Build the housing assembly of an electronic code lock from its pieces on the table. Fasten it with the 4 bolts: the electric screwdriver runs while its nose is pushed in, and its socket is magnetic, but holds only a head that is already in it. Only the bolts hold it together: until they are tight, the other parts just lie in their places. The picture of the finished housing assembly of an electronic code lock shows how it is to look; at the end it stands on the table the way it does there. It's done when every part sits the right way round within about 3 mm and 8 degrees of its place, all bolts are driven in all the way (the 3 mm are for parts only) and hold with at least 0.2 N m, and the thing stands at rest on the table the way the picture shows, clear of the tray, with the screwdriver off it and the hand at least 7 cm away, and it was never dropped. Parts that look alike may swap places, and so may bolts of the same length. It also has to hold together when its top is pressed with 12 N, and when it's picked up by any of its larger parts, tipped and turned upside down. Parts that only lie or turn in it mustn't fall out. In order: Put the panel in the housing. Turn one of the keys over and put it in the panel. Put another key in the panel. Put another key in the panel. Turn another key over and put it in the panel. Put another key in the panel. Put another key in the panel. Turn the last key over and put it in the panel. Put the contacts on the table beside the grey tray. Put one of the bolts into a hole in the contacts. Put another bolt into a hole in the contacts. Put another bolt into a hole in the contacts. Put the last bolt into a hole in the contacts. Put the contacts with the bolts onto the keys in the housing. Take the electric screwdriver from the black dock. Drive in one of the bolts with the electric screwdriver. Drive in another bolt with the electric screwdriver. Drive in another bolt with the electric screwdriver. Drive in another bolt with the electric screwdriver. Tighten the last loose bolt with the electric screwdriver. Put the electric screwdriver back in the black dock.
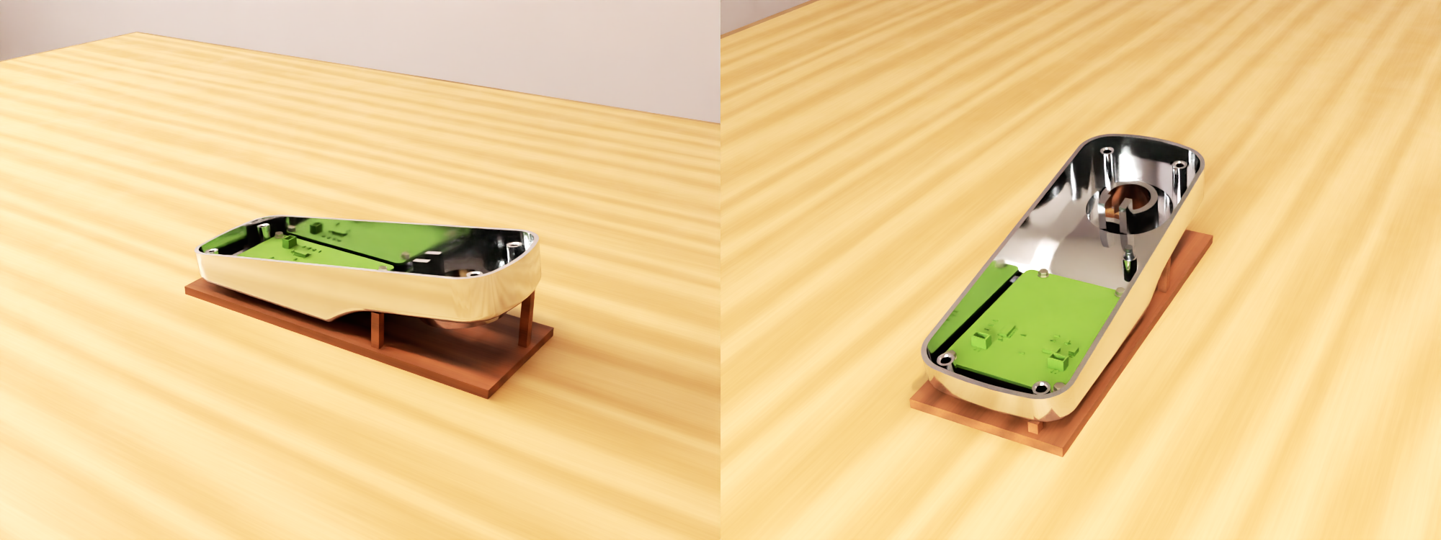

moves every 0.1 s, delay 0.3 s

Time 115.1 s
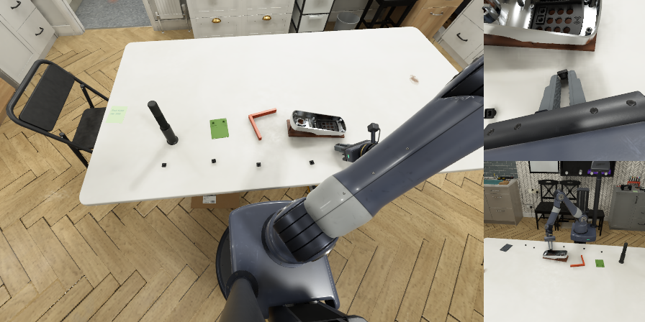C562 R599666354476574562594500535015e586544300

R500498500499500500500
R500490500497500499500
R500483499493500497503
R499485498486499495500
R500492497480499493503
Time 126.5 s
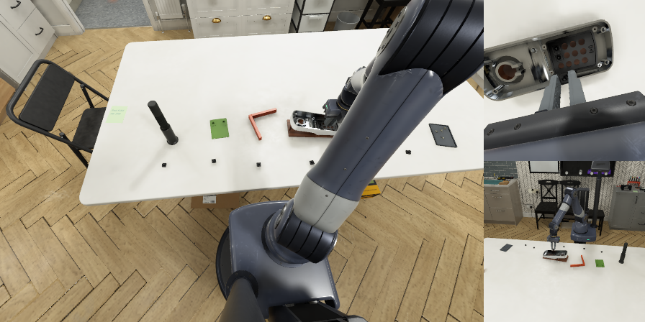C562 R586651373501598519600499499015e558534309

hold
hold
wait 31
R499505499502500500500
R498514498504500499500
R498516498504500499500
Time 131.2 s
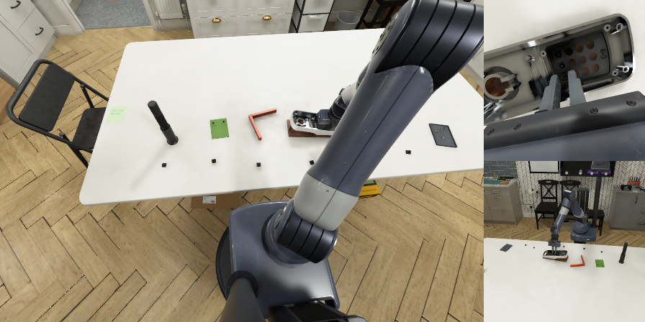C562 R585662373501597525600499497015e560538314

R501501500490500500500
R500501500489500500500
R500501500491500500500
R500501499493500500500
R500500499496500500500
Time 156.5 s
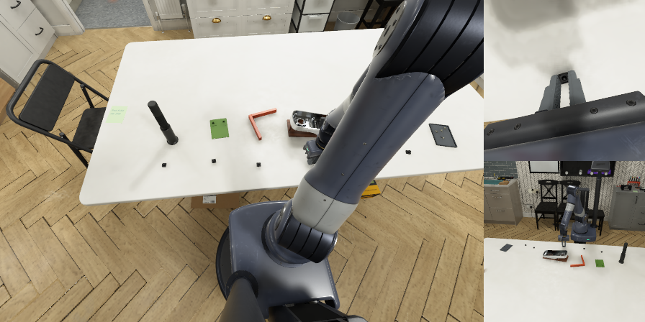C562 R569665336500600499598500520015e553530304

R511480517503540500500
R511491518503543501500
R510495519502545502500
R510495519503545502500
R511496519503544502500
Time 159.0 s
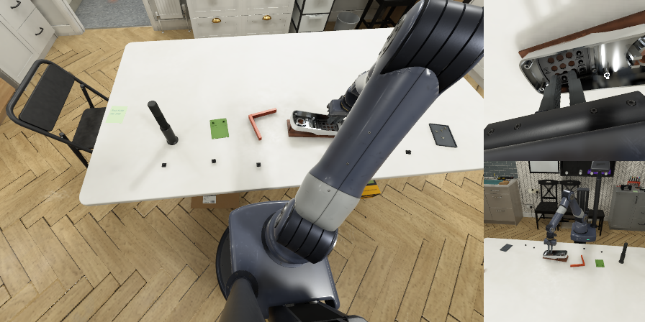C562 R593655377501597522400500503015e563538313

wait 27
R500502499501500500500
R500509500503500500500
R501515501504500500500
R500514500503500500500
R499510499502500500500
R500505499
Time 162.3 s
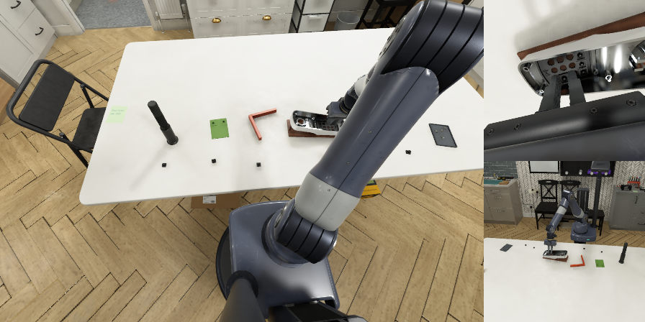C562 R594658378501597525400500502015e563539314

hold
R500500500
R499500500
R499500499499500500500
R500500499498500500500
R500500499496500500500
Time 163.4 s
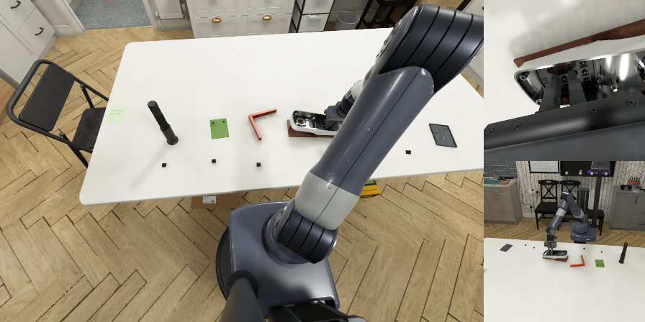C562 R594662377501598522400500502015e565541317

R500500500492500500500
R500502500495500500500
R500502500
R499501500
R499501499500500500500
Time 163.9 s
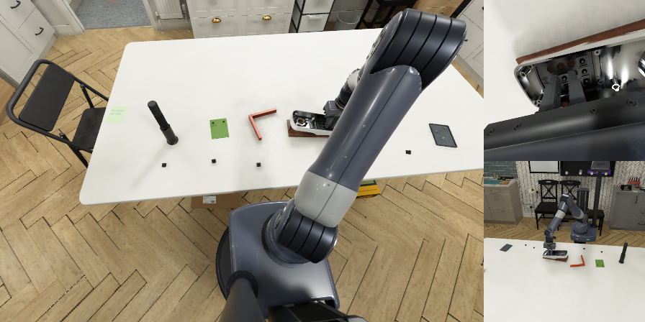C562 R594663378500600504400500502015e565545322

hold
hold
hold
hold
hold
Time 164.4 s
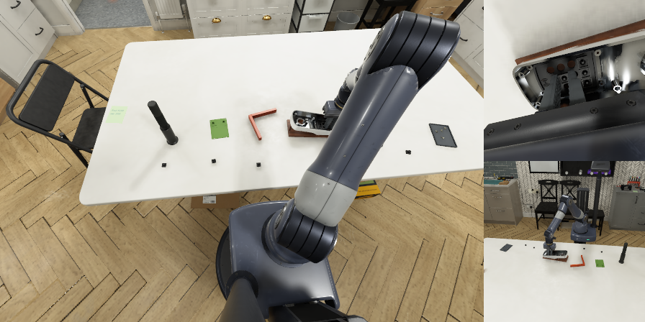C562 R593664378500600502400500502015e565546323

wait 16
R500499499500500500506
hold
hold
hold
R500497500
R500489500
R500481500
R500477500
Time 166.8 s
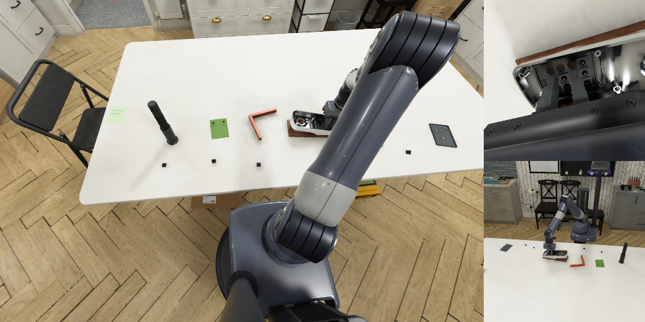C562 R594664378500600502400500502021e565546323

R500480500
R500487499
hold
hold
hold
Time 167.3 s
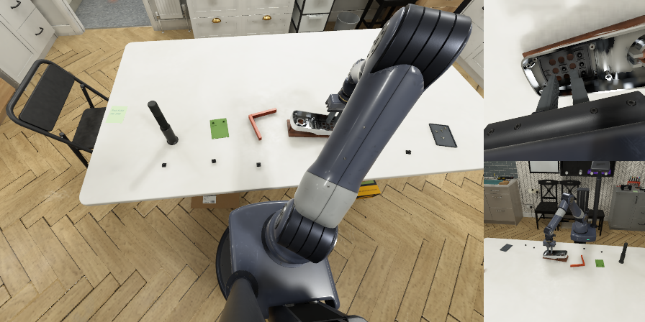C562 R594655378500600502400500502021e563542319

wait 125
R503499498501499501504
R513499494503496502500
R524498488506493503500
R534497482510489504500
R540497479512487504503
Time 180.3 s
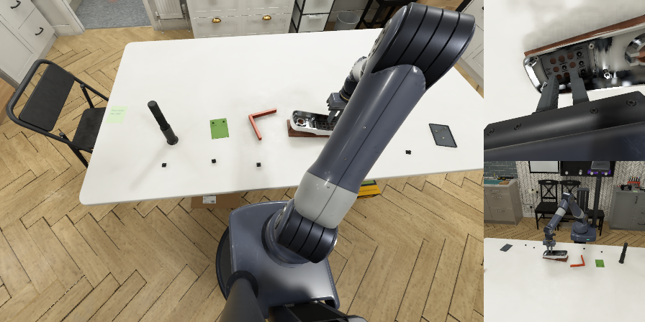C562 R594654378500600503400500502022e563542319

R542498477512486504500
R544500477513485503503
R544500478515486503500
R543500480519488504503
R542500481526490508500
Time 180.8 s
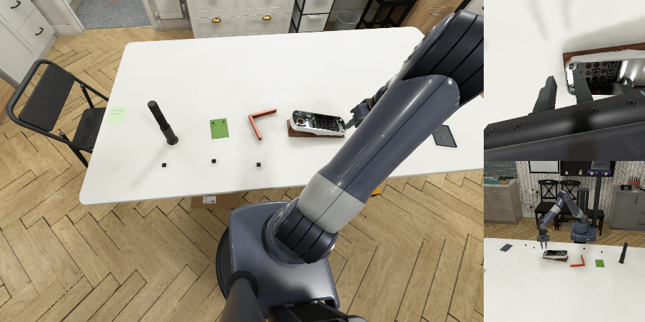C562 R613653368491598519402495481028e574541310

R539499483533493511500
R532499486537496514500
R524502489536498514500
R514510493525500510500
R506514497513500505505
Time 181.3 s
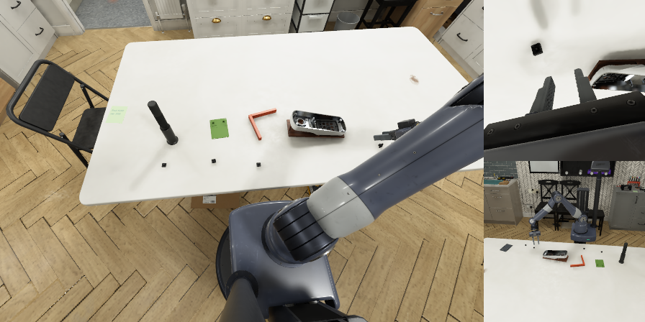C562 R636653357474580554409497460034e595550297

R500509500505500502500
hold
R498499500500500500497
hold
R499500500
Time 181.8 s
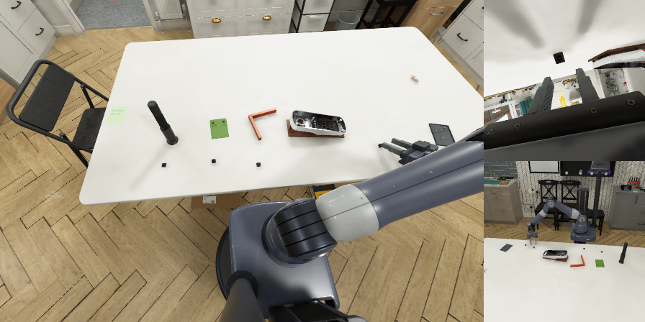C562 R642657354463548579409500458039e608567291

hold
hold
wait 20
R499499500500500500497
R499506501500500500496
R499517503
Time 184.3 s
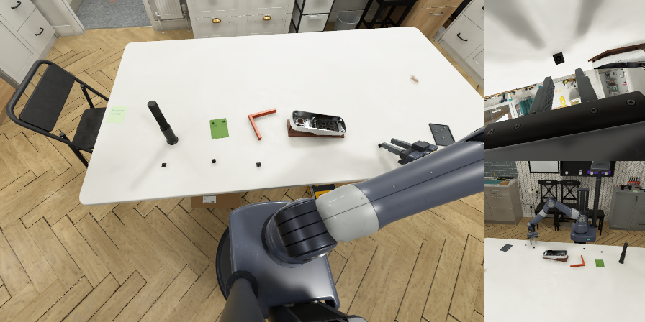C562 R641657355463548579409500458036e608567292

R499520504500500500497
R499515503
R499509502500500500497
hold
R499500500500500500497
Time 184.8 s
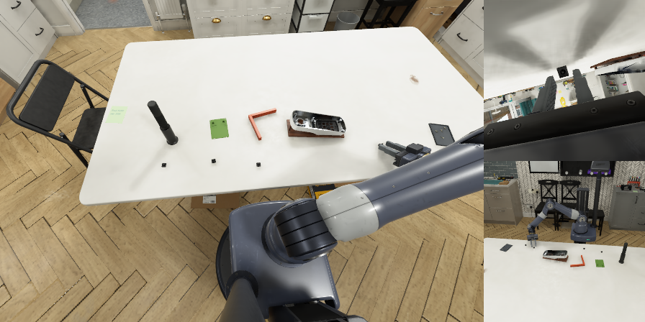C562 R644664355463548579409499458029e613571292

hold
R498500500500500500497
hold
R499499500500500500497
hold
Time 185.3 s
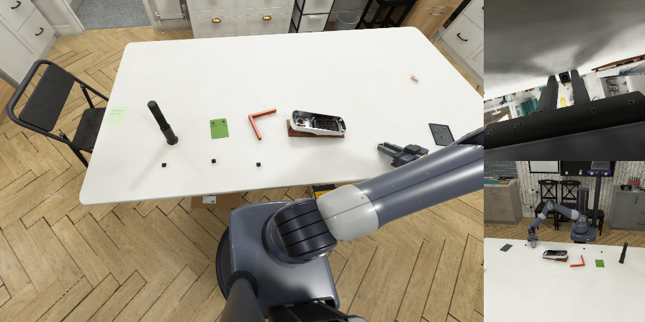C562 R641665356463548579409499458020e611573293

R499500500500500500497
hold
R499499500500500500497
hold
hold
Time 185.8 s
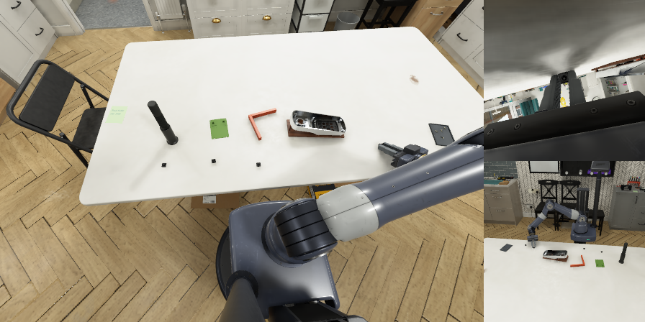C562 R641665356463548579409499458015e611573293

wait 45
R499494500
R498483500499500499500
R492474503494501499500
R481470509485502499500
R470476515477503498500
R462486519471504497500
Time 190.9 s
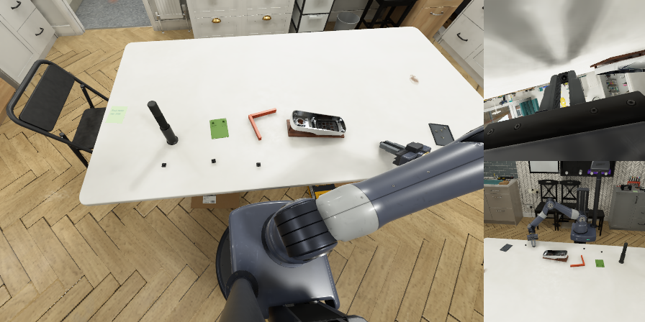C562 R643661355463550579409499458015e612570292

R461495520468506496500
R462496520468507495500
R462496520469507494500
R464497519471507493500
R465497519471508492500
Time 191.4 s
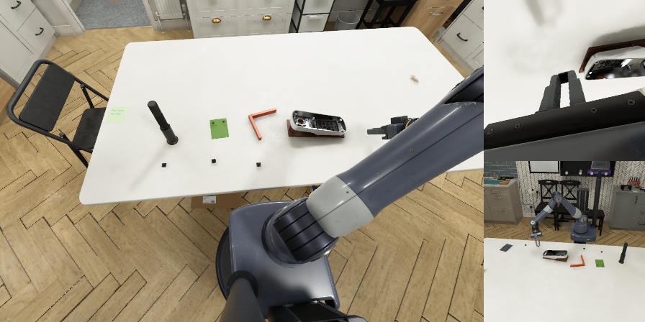C562 R625652365472583549406485470015e592549301

R463498520470509491500
R462499520470510490500
R462500520471510488500
R470505517477507490500
R482513510487504494500
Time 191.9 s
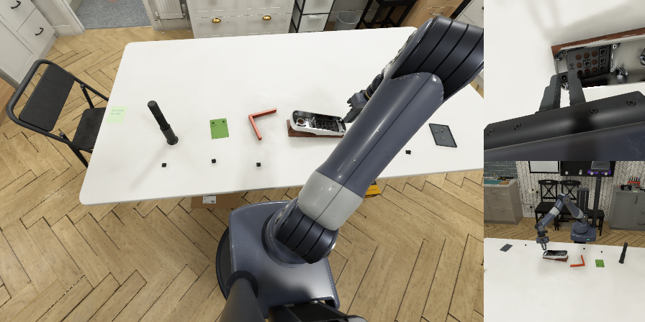C562 R605651376488599500401488492015e573545317

R493514503495502498500
hold
R499501499
hold
R500499499500500500500
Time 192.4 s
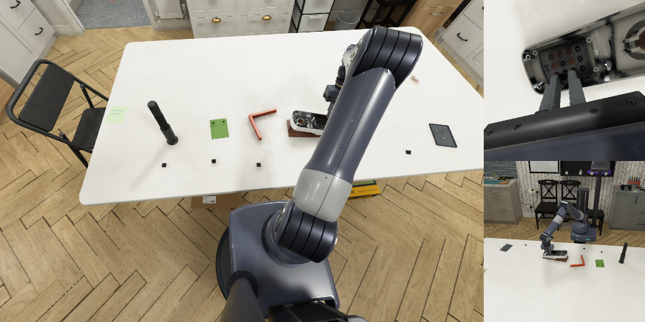C562 R594656383499596472400499503015e565556333

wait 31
R500500499
R499507499498500500500
R499514499495500500500
R500515500496500500500
R501509500498500500500
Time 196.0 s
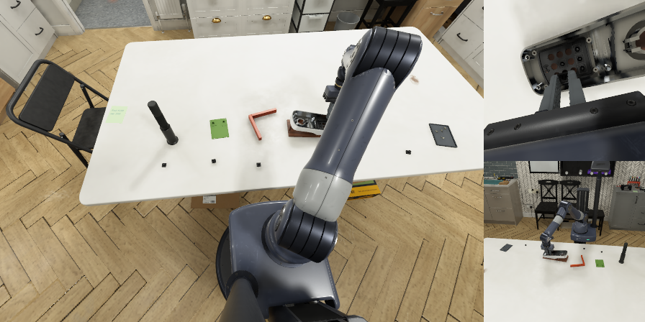C562 R594656383498596472400499504015e565556333

R501504499
R500502499
hold
R499501499
R499500500501500500500
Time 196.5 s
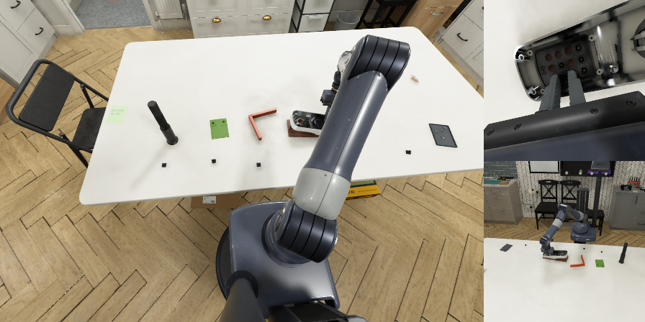C562 R594662383498594467400499504015e566562337

R500500500502500500500
R500499500505500500500
R499499499507500500500
R499499500508500500500
R500500500509500500500
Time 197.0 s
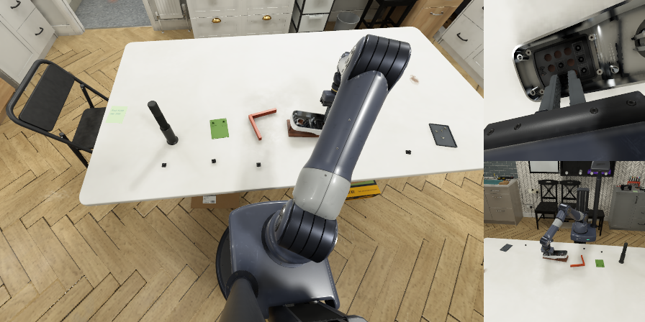C562 R594662383498595468400499504015e566562337

R500500499510500500500
R500500499511500499500
R499500499509500499500
R499500499506500500500
hold
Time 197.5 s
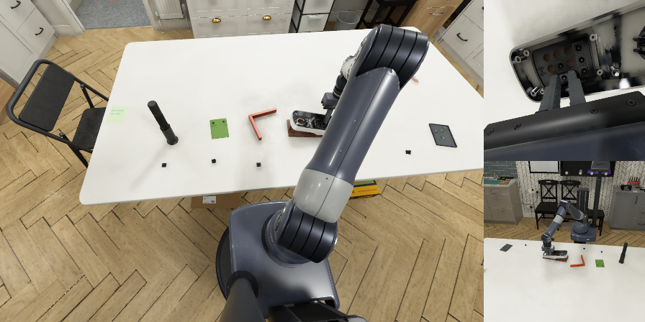C562 R594663383499599485400499503015e565555331

R500501499
hold
hold
hold
hold
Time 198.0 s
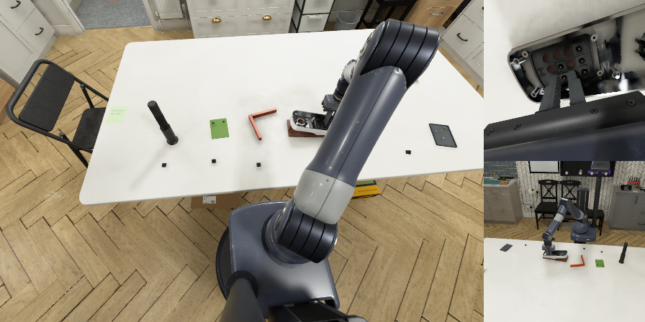C562 R594663382499600492400500503015e565551328

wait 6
R500499500
hold
hold
hold
hold
R500499499501500500500
hold
hold
hold
hold
hold
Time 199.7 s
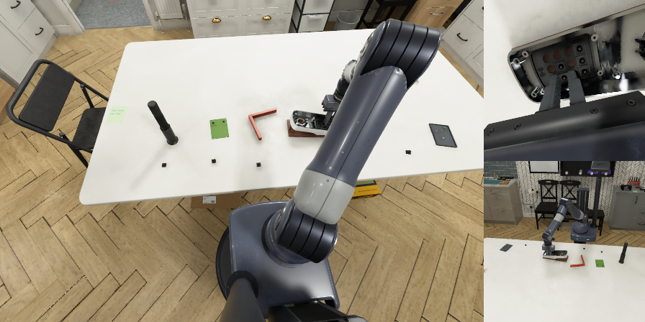C562 R594663382499600493400499503015e565551328

R500500500500500500506
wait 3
R500496499
R500488498
R500481498
R500478499
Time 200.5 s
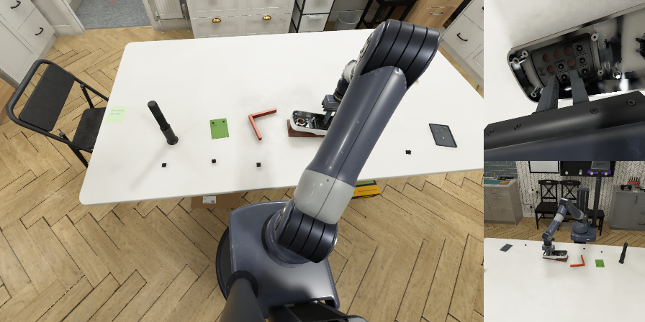C562 R594663382499600492400499503021e565551328

R500480500
R500489500
hold
hold
hold
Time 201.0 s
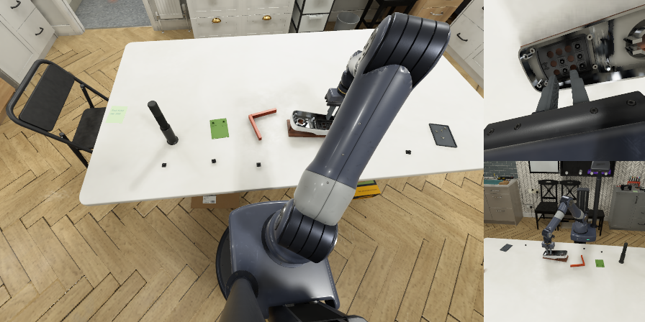C562 R594654382499600493400499503021e564547325

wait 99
R504499497500493499500
R509499495499483499504
R516499492498472498500
R522499489498464498500
R525498488497459498500
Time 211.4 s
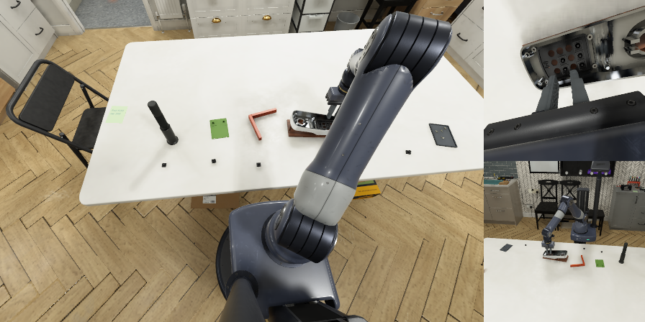C562 R595654382500600492400500499021e564547324

R525498488495457497500
R525499489494457497500
R525500489493457498500
R525499489492458498500
R525498488491458498505
